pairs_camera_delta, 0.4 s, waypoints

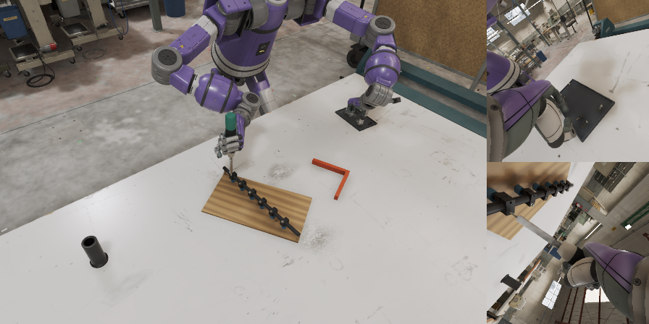R -92 -37 980, -85 38 -38, 53 60 -59, 0, tips 35 64 103, 20 37 69, 5 36 68, -9 34 62. L 449 -166 1351, -1 70 71, 20 70 -69, 3, tips 17 -34 106, 18 -61 108, 6 -44 74, -10 -40 66. Base. Camera 1596, 1 -72 -69

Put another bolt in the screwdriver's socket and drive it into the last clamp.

R: position x=+1 y=+3 z=+4 rotation rx=+0.2 ry=+0.2 rz=-0.2 thumb thumb_x=-1 thumb_y=+1 thumb_z=-1 index index_x=+1 index_y=+9 index_z=-12 middle middle_x=+0 middle_y=+7 middle_z=-9 ring ring_x=-1 ring_y=+10 ring_z=-8 | L: position x=+0 y=+0 z=+0 grip=-1 thumb thumb_x=+0 thumb_y=-1 thumb_z=+0 index index_x=+0 index_y=+1 index_z=+0 middle middle_x=+0 middle_y=+0 middle_z=+0 ring ring_x=+0 ring_y=+0 ring_z=+0 | base forward=+0 left=+0 turn_left=+0.0
